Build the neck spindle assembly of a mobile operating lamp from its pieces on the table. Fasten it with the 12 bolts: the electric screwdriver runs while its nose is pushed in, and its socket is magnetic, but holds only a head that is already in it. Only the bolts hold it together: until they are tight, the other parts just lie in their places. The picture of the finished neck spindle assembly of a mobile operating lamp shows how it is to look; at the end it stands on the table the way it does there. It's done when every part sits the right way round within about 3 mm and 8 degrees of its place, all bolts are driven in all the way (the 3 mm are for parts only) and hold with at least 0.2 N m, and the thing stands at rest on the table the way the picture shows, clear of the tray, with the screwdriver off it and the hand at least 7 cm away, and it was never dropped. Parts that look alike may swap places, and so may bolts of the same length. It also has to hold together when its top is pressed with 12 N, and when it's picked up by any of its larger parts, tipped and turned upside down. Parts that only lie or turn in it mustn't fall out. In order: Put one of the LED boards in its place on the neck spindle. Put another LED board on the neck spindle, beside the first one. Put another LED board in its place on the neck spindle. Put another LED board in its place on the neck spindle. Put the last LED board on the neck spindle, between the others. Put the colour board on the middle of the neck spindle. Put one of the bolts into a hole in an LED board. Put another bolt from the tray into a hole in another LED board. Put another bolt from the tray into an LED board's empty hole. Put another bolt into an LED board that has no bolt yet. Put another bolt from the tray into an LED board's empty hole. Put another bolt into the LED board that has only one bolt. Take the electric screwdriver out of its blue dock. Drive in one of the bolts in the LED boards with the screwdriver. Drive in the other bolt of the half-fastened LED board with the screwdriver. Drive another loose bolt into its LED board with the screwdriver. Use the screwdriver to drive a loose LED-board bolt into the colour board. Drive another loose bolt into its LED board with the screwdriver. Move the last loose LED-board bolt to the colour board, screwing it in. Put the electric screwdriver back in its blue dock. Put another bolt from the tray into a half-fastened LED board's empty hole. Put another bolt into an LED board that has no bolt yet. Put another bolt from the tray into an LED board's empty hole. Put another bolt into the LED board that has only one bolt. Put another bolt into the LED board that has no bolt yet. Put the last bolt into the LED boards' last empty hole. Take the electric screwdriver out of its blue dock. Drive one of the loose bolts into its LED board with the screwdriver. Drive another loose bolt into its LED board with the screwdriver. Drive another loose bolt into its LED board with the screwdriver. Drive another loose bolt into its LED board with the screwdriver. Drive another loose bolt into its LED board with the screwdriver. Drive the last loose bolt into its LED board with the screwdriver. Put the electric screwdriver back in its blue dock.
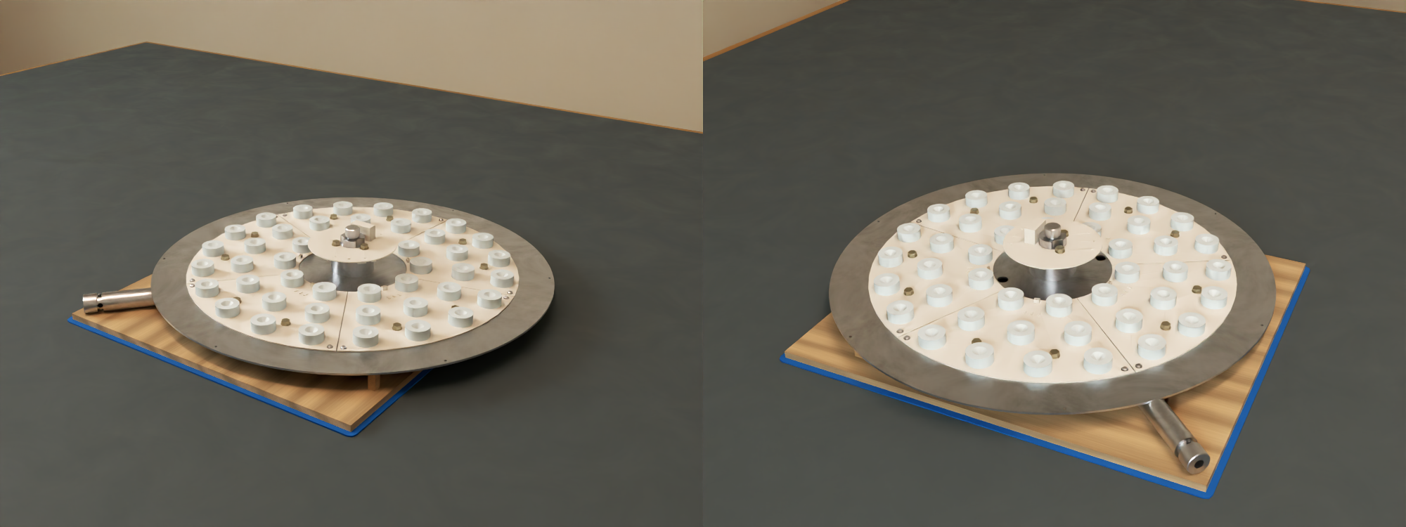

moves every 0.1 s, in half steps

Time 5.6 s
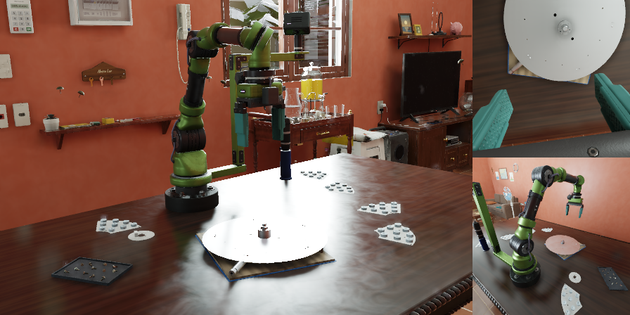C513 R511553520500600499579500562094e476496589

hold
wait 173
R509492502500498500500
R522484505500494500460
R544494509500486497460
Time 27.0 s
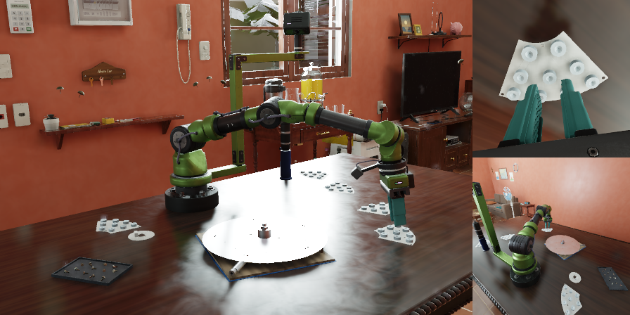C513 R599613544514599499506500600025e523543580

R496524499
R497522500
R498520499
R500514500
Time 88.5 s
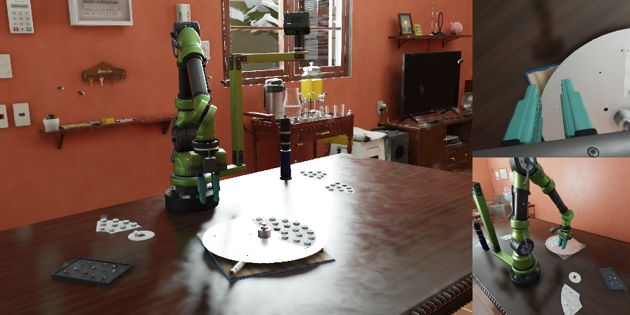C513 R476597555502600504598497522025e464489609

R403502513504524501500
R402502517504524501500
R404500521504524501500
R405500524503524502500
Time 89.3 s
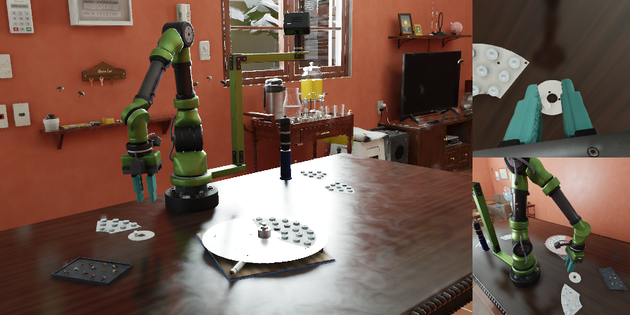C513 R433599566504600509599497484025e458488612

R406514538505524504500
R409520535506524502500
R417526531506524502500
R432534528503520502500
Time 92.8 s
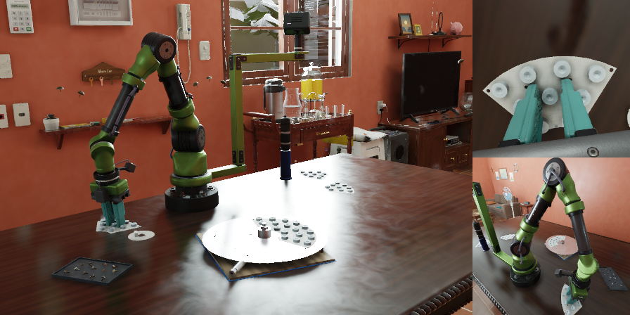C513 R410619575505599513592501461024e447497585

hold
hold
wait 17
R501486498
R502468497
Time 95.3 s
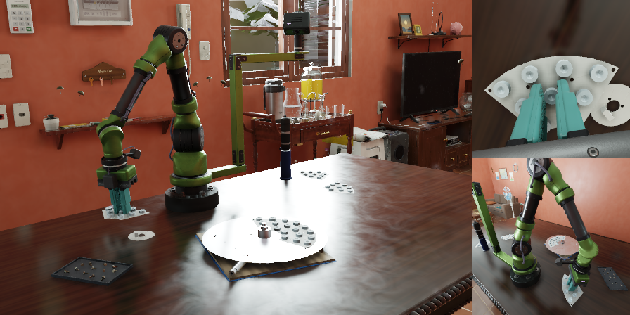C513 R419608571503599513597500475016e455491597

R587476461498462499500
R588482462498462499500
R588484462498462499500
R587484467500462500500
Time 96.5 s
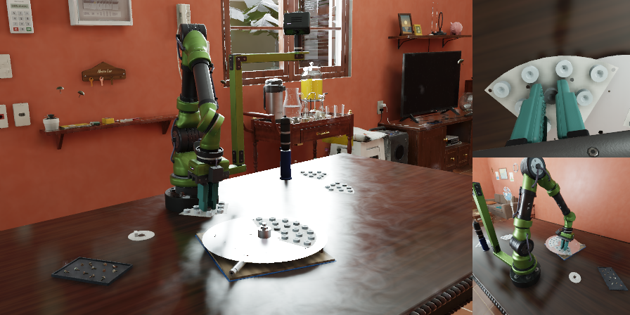C513 R477601551491599510583502555016e470491600

R583522489503466500500
R570528492502472501500
R549530496500480500500
R527530498500488500500
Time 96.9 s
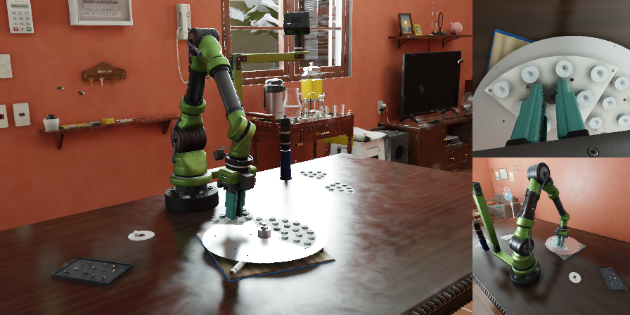C513 R495607549488599509567501574016e478495593

R510520500
hold
R500500500
hold
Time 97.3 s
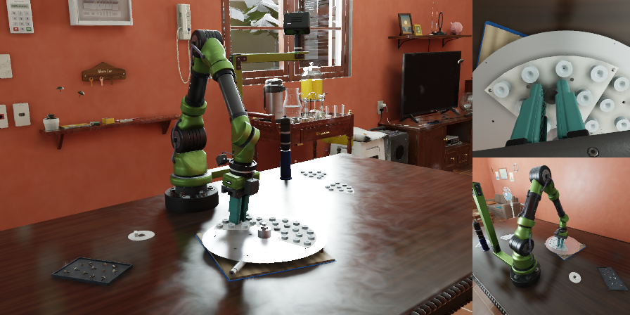C513 R496610549488599509566501575016e479496591

hold
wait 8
R500502500
R500506500
R500508500
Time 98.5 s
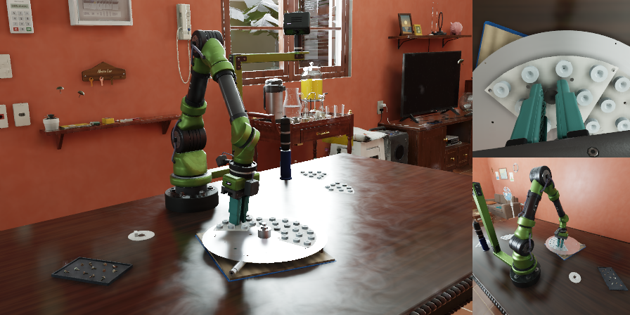C513 R496611549488599509566501575016e479496591

R500510497498500499500
R500510497
R500508500
R500506500
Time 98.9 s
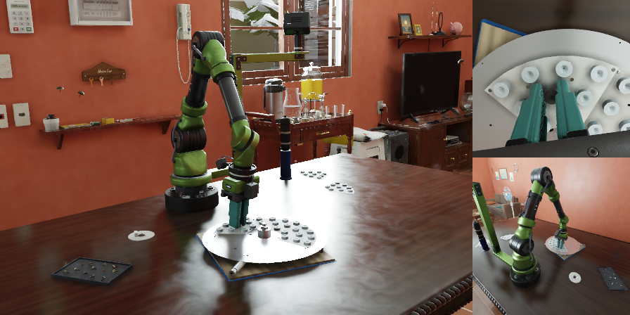C513 R496613549489599508566501575016e480497589

R500504500
R500504500
hold
R502502501
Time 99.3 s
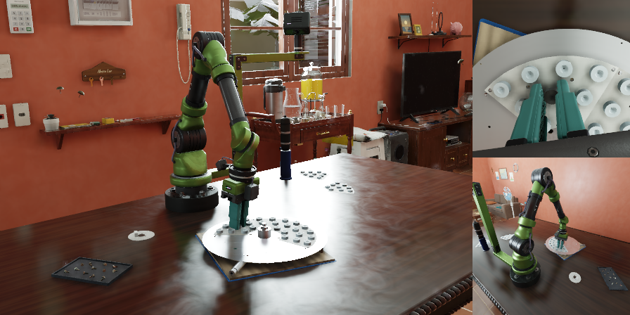C513 R496613549489599508566501575016e480497589

hold
R500502500
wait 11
R501500498500500500515
R501500498500500500509
hold
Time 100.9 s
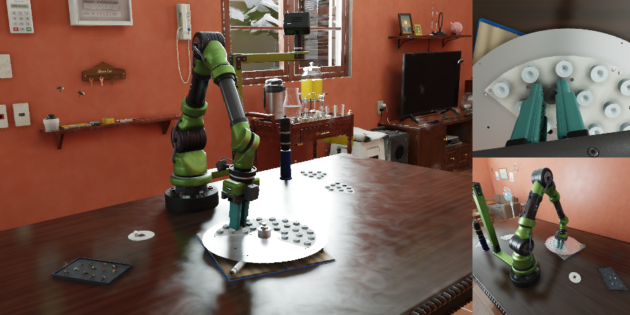C513 R496614549489599509566501575016e480497589

hold
hold
hold
hold
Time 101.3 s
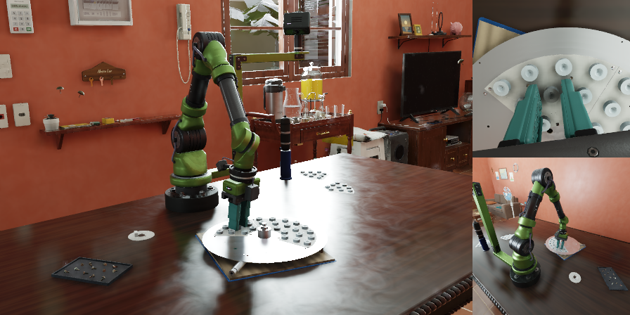C513 R497614549489599509566501575025e480497589

R499498502
R497494500
R497490500
R498488499
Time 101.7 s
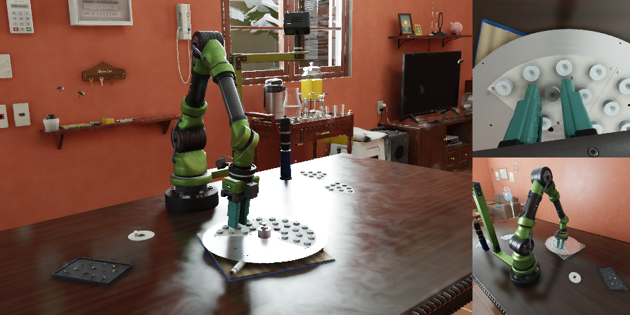C513 R496612549489599509566501575025e480497589

R500486500
R501486498
hold
R500498500
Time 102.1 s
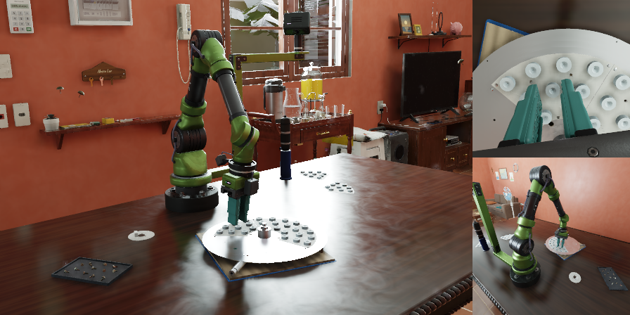C513 R496610549489599508566501575025e479496591

hold
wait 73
R503490502500498500500
R509478507501496498500
R527470521501494498500
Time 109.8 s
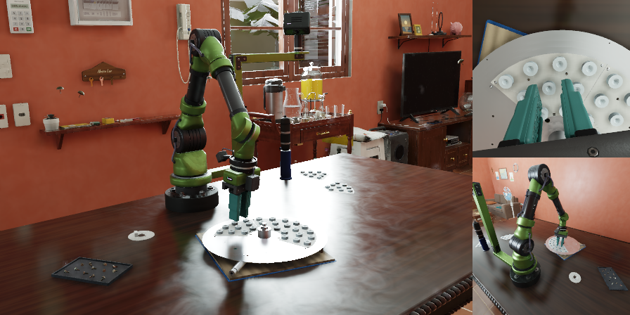C513 R498607550489599509564500577025e478495592

R546466536500488497500
R560468550500484497500
R570470557501482496500
R575476559501480496500
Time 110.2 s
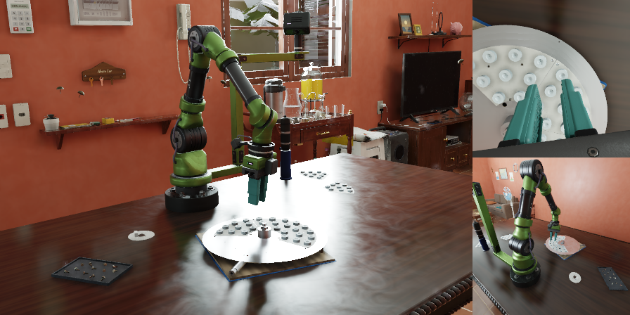C513 R512600561491599507554499584025e477492600

R577482561501480496500
R575488564501480496500
R571490568501480496500
R570492570501482496500
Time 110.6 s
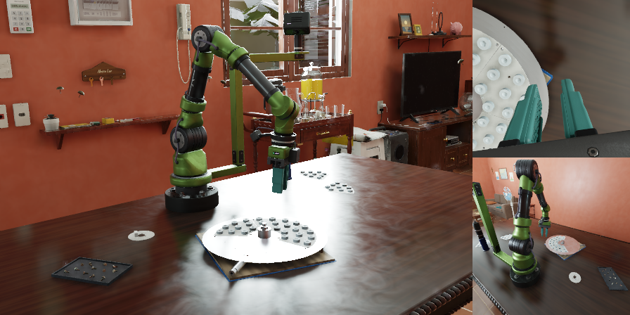C513 R528597576493600506541498591025e480492604

R571496571500482497500
R570500573498480496500
R569498574499480494500
R567498576501482496500
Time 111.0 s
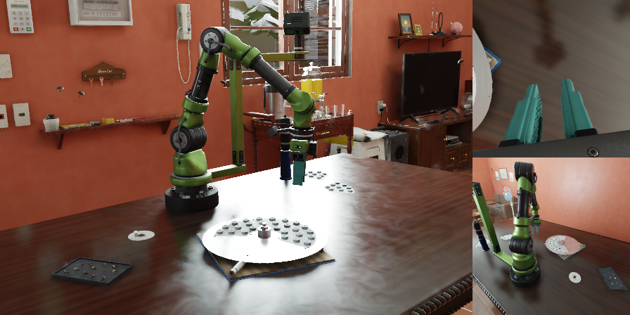C513 R543596592494600504527497596025e485493606

R569500577501482496500
R567504576500482497500
R566506575500480497500
R559508577501480496500
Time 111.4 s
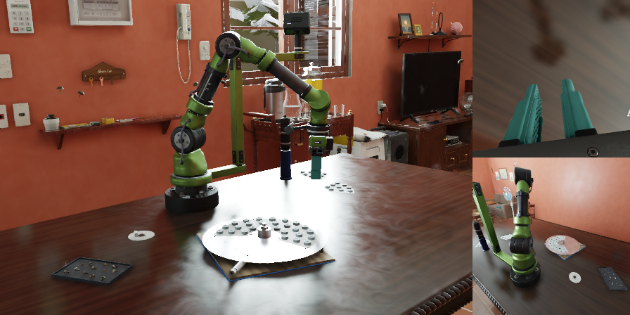C513 R558597609496600504512497599025e494497608

R555508579499482494500
R554510583498482496500
R553512585498482496500
R550514585500482497500
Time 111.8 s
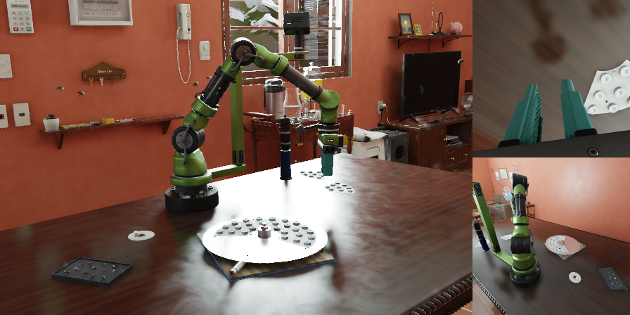C513 R570600627498600502499498600025e504502612

R551516584500482497500
R551520584498482496500
R547524583498482496500
R539528574500484497500
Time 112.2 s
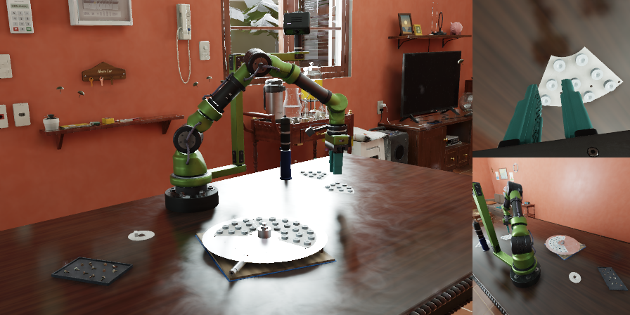C513 R580604646499600501485499599025e515510620

R530534562500488497500
R521534542500492497500
R513528523501494498500
R505518509
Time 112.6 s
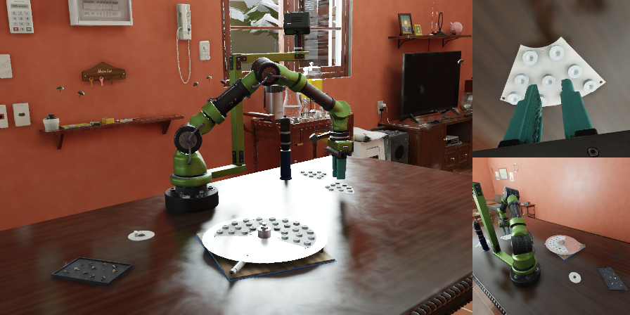C513 R584611654500600500479500598025e521517625

hold
hold
R500500500
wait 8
R501502498
R501506496
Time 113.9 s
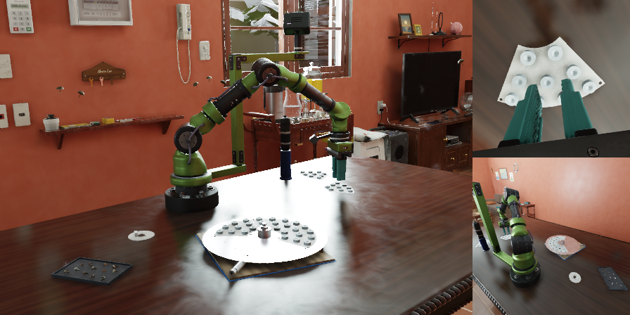C513 R584612654500600501479499598025e521518625

R502512491497500500500
R502520494
R502522497
R501520498
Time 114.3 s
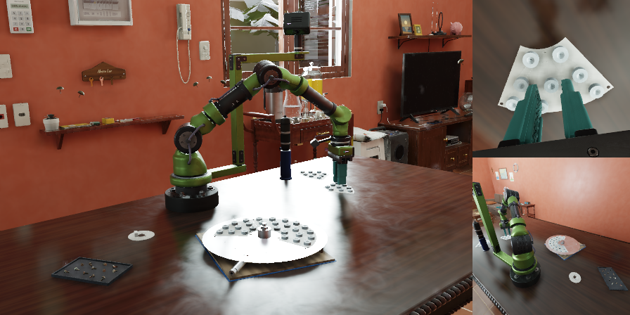C513 R585616653500600500479500598025e523520625

R500518497
R498514499
R498508499
R498504499
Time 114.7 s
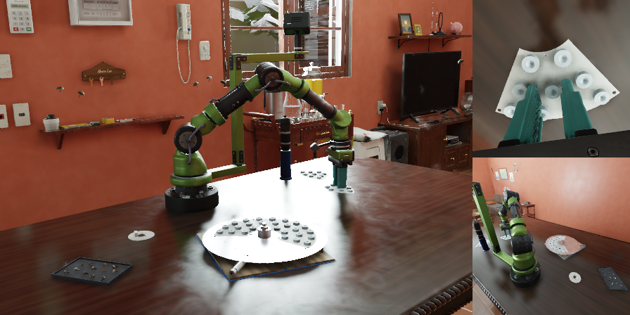C513 R584618652500600500479500598025e524521625

R500502500
hold
R500500500500500500475
hold
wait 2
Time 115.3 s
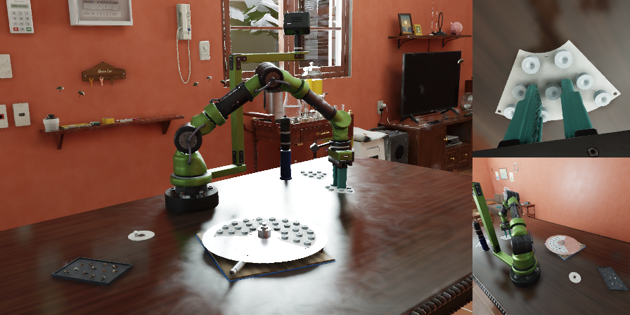C513 R584619652500600500479500598024e524521625

hold
hold
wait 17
R500488500
R501470498
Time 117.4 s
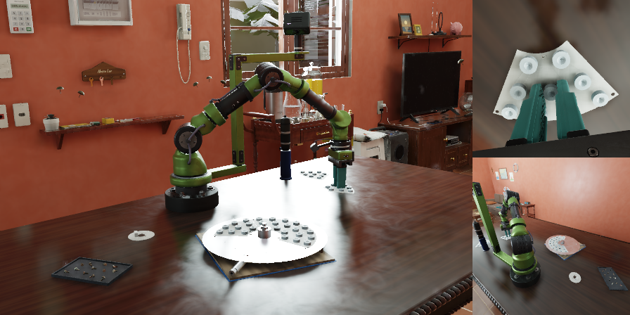C513 R584618652500600500479500598016e523520625

R498448486500504500500
R492430471500510500500
R487428449500516500500
R482436430499520502500
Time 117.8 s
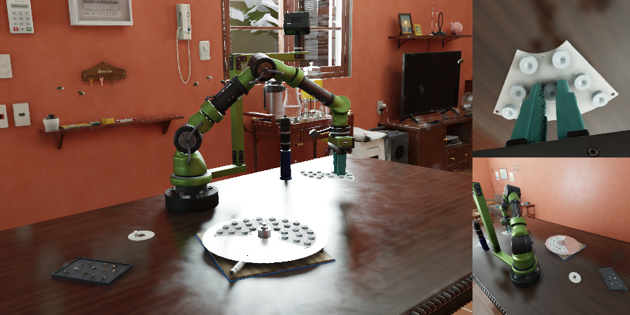C513 R583604646501600500486500599016e517513622

R476446417499524502500
R471456414500528500500
R471464408500530500500
R469468404500528503500
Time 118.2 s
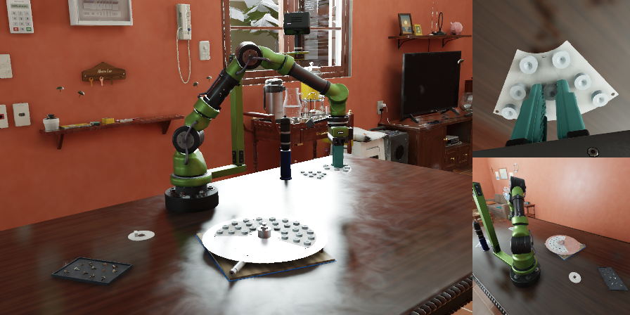C513 R577594627501600499506500600016e507504615

R466472404500528503500
R466474404500530500500
R466478404498530499500
R464482403500530500500
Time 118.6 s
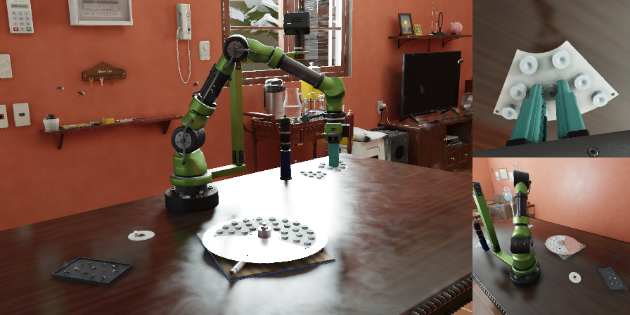C513 R570588605501600500528500596016e499499609

R461486403499530502500
R458490401499530502500
R455492401500530500500
R458492401500528500500
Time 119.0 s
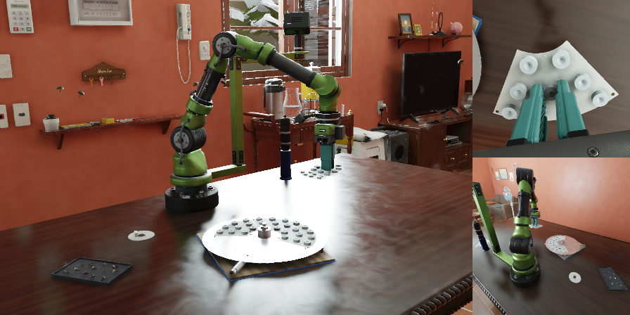C513 R560586584500600500549500587016e493496605

R459496404500528500500
R459500404500530500500
R456502404499530502500
R453506404499530502500
